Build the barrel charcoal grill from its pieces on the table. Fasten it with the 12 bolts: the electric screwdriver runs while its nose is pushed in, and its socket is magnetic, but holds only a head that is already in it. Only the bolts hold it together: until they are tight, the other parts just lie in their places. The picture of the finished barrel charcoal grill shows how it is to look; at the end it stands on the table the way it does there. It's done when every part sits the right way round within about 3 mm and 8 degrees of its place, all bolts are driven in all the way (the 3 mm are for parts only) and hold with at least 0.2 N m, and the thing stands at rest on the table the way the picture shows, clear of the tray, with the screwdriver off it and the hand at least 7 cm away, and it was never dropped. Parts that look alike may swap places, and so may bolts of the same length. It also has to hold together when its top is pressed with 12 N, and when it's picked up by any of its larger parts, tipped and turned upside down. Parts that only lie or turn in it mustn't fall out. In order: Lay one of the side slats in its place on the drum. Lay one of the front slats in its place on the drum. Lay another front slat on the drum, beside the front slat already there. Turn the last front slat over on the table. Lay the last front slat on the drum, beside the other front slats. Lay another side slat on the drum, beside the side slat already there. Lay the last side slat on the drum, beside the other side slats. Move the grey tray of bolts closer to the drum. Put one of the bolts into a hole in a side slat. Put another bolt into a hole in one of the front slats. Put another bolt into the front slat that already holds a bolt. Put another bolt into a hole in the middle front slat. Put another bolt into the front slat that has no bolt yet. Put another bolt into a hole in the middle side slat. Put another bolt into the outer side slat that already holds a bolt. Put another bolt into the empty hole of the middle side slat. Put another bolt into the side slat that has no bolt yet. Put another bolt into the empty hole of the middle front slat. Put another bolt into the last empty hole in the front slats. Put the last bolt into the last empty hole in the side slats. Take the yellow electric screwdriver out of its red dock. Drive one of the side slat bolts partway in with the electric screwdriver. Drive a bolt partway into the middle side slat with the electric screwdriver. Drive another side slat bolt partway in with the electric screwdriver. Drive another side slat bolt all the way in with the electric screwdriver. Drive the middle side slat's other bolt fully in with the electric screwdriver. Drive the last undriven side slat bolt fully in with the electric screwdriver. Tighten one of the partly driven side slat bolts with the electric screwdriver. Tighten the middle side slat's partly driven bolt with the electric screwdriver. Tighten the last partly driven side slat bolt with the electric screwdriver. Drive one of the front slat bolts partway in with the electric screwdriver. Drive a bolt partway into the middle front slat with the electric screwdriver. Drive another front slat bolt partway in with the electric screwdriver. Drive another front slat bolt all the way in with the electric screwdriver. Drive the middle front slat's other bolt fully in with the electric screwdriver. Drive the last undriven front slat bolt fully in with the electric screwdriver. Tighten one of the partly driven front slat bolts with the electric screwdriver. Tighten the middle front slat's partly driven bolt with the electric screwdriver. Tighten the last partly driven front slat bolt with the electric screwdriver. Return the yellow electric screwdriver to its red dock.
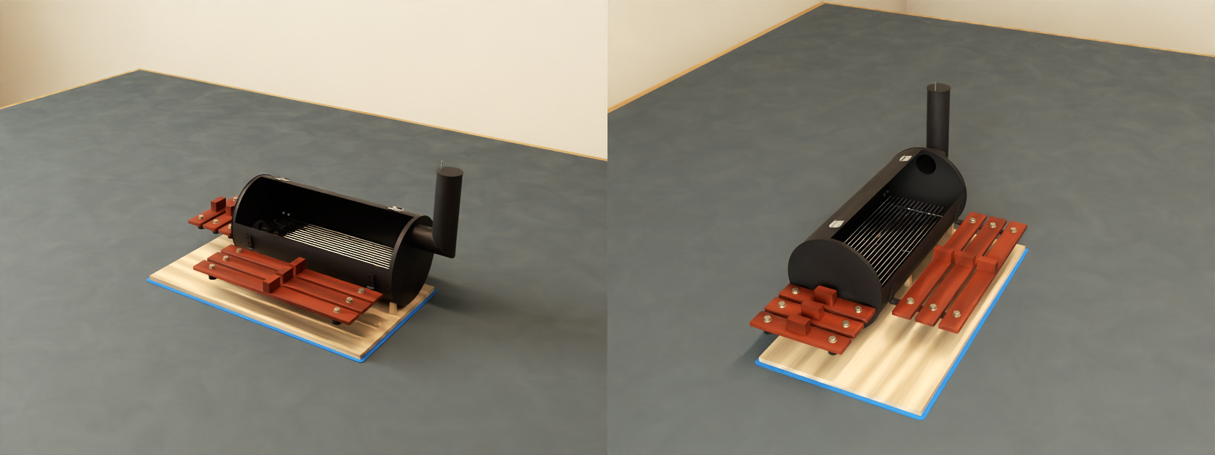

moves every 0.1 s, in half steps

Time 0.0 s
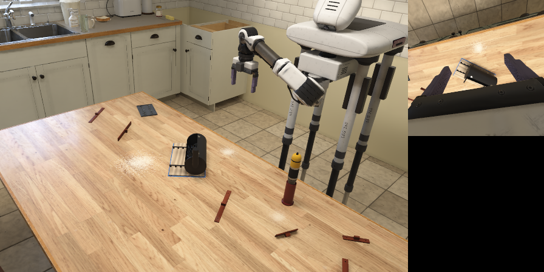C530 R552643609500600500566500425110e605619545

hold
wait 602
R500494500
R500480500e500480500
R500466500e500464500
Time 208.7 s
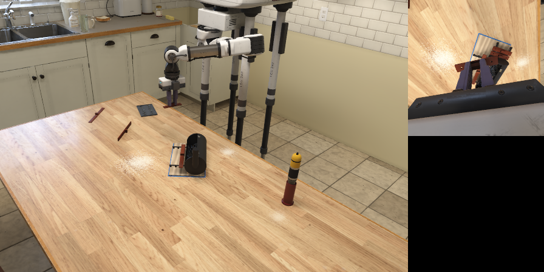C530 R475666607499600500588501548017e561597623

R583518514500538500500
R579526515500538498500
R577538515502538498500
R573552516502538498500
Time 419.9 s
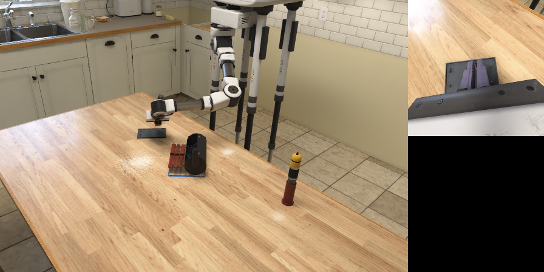C530 R451705641486570570598500520006e542662632

R574462465465498493500e576460493
R581474462463498493500
R585484460465498493500
R587490457464498491500
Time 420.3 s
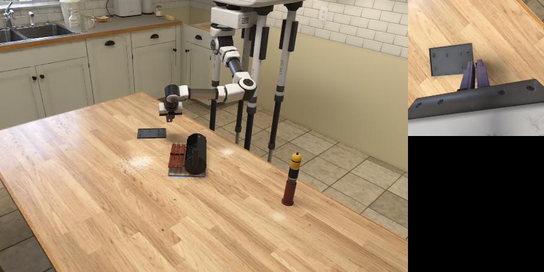C530 R468700633489587548598501521006e559653632

R589494457464498491500
R591496457464498491500
R591498457464498491500
R589500457464500491500e571470530
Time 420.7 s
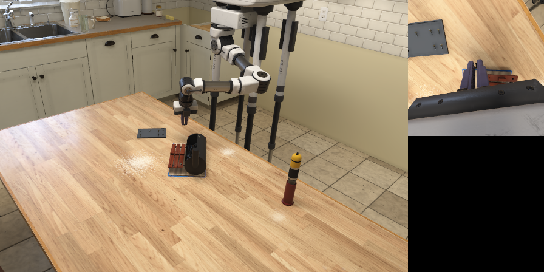C530 R488699624494597523597500523006e575645636

R585500460464500491500
R583504462462498491500
R578506463462498491500
R568510466466498491500e550484537
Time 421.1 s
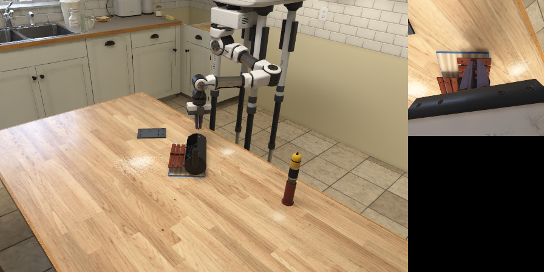C530 R503700616500600499597500524006e589639644

R547516475475498493500
R524524486485498496500
R509520495
R502510500
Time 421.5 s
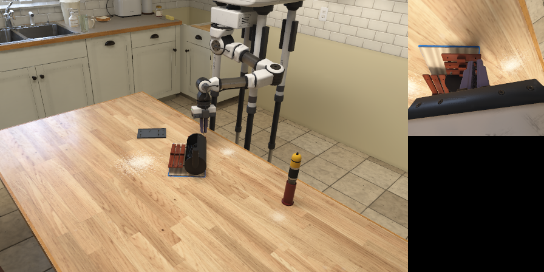C530 R510704613503599487597500525006e594639648

hold
hold
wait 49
R500504500
R500508500
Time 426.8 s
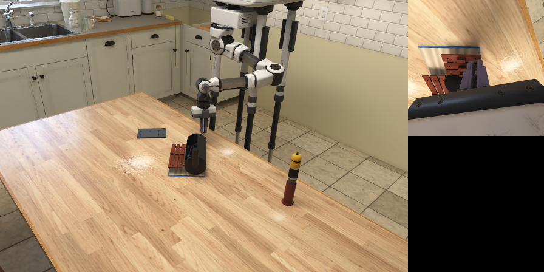C530 R510705613503599487597500525006e594639648

R498514500
R498516500
R500514500
R500510500
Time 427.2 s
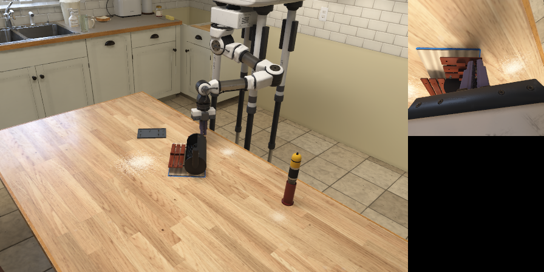C530 R510707613503599487597500525006e593641648

R500506500
R500504500
hold
R502502498
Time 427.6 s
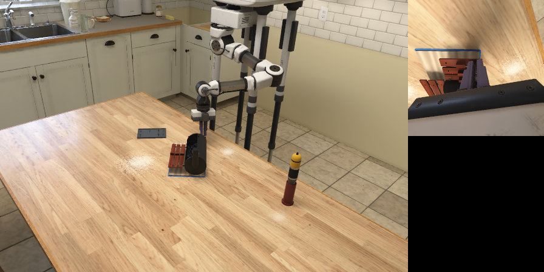C530 R510709613503599487597500525006e593641648

hold
hold
R500502500494500499500
R500502500485500496500
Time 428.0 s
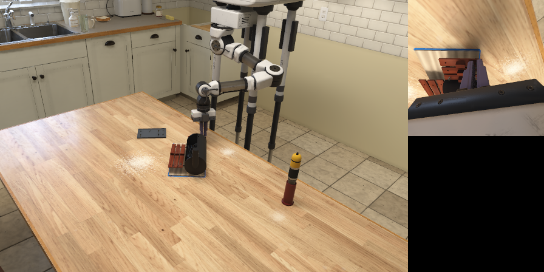C530 R510709613504599485597500525006e593641649

R500502500477500495500
R499502504473500494500e498504498
R499502504477500495500
hold
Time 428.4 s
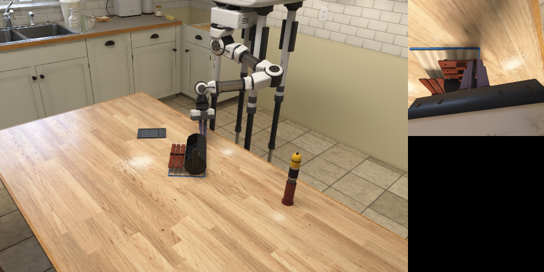C530 R510709613508595469597500525006e593641648

R500500500498500498500
hold
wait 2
R500500500500500500505
hold
